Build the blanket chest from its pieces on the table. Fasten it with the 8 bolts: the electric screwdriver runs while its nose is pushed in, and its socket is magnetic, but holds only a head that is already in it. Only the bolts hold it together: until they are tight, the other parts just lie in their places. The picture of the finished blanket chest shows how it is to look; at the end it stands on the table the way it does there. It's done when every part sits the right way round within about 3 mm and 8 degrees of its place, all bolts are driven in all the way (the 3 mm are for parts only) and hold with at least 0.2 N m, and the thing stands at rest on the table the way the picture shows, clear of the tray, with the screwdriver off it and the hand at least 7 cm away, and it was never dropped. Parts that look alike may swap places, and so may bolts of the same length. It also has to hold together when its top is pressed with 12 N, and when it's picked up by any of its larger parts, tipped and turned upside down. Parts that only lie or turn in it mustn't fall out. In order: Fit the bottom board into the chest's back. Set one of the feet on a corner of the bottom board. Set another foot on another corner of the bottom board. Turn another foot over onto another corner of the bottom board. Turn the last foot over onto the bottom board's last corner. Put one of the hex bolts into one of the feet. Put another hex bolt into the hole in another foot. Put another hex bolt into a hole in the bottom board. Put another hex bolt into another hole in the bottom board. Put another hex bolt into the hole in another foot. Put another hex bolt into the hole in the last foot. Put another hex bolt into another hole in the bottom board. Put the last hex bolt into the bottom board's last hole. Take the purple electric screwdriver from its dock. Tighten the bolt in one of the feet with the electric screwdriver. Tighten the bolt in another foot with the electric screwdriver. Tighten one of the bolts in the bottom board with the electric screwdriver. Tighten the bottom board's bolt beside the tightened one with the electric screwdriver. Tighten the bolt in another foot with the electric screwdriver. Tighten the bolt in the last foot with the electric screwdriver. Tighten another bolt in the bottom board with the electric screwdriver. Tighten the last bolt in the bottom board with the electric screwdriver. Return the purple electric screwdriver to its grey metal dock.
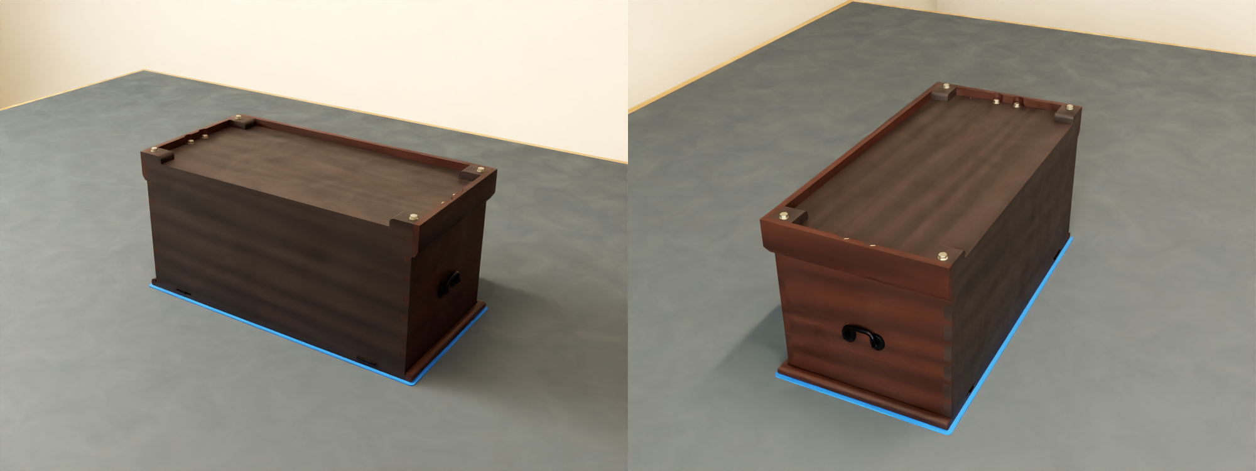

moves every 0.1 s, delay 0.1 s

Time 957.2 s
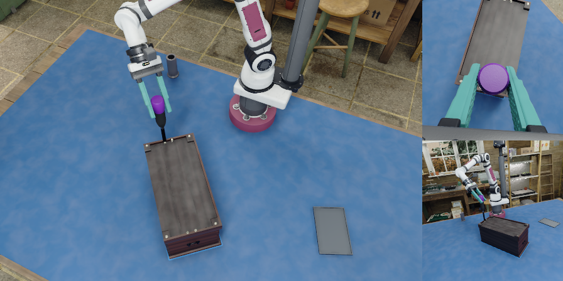C555 R470693404527578443410500457035

R513499503
R510506503
R506507502
R502505500
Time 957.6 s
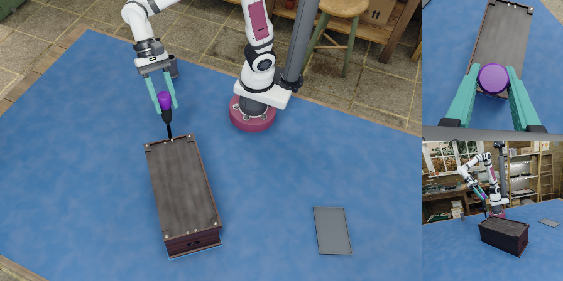C555 R475693405527577443410500457035

hold
R500500500
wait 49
R500500501
R500501501
